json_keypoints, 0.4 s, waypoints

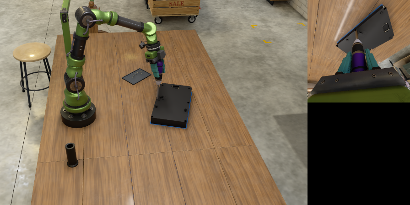R 405 52 962, 21 -20 -96, 71 71 1, 40. Camera 143 -1389 1902, 13 78 -61, 99 -14 3
{"arm": {"points": [379.0, 76.6, 1076.6, 383.7, 31.4, 961.6, 425.9, 73.4, 962.2]}}

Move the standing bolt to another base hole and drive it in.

{"arm": {"points": [376.8, 73.3, 1075.8, 385.3, 32.2, 960.7, 420.5, 67.3, 961.5]}}
